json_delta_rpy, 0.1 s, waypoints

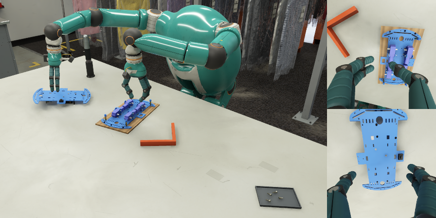R 682 -297 98, 9 -6 -99, 58 82 1, 116, tips 0 -67 146, 12 66 147, -12 66 147. L 561 120 123, -1 1 -100, 29 -96 -1, 33, tips 0 25 145, 12 -25 146, -12 -24 147. Base. Camera 1278 932 651, -64 -60 -48, -68 73 0

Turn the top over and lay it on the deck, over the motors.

{"right": {"position": {"x": 16.5, "y": -12.0, "z": -28.0}, "rotation": {"roll": -1.3, "pitch": 0.9, "yaw": -0.7}, "thumb": {"thumb_x": 0.0, "thumb_y": 0.1, "thumb_z": 0.1}, "index": {"index_x": 0.0, "index_y": 0.0, "index_z": 0.1}, "middle": {"middle_x": 0.0, "middle_y": 0.4, "middle_z": -0.1}}, "left": {"position": {"x": -0.9, "y": 0.0, "z": -0.9}, "thumb": {"thumb_x": 0.0, "thumb_y": 0.1, "thumb_z": 0.0}, "index": {"index_x": 0.0, "index_y": -0.7, "index_z": 0.1}, "middle": {"middle_x": 0.0, "middle_y": -0.6, "middle_z": -0.1}}, "base": {"forward": 0.0, "left": 0.3, "turn_left": 0.0}}
